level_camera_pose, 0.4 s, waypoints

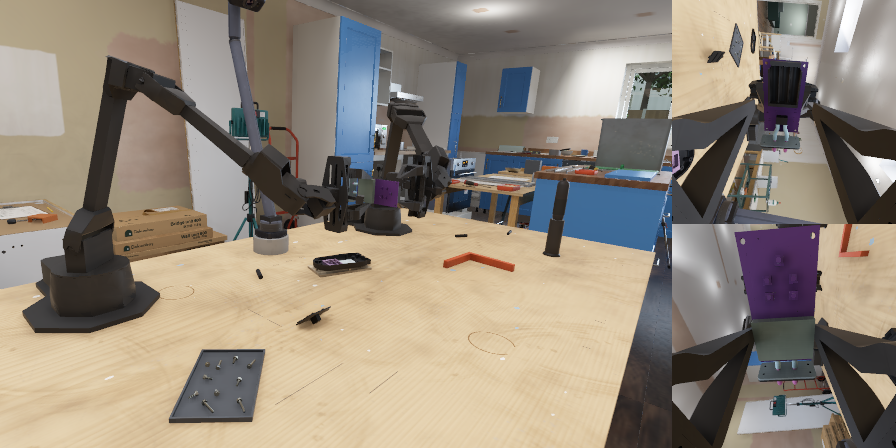R 70 121 835, 66 1 75, 0 100 -1, 51. L 147 120 871, -66 0 -75, 0 -100 0, 52. Camera 337, 1 23 97, 100 -4 0
R517530459566501575500600499051 L537530468434500425500400500052

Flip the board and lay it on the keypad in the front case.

R517530459566501575500600499041 L529531459435499424500400501053
